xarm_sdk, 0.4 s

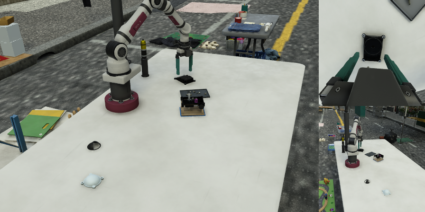R 182 404 816, -1 0 -100, -53 -85 1, 78. Camera 815 -1242 1535, -39 79 -47, 91 42 -4
arm.set_servo_cartesian([182.4, 404.0, 816.2, 179.7, 0.3, -32.0])
arm.set_gripper_position(824)

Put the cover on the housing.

arm.set_servo_cartesian([187.7, 398.5, 811.2, 179.9, 0.2, -31.2])
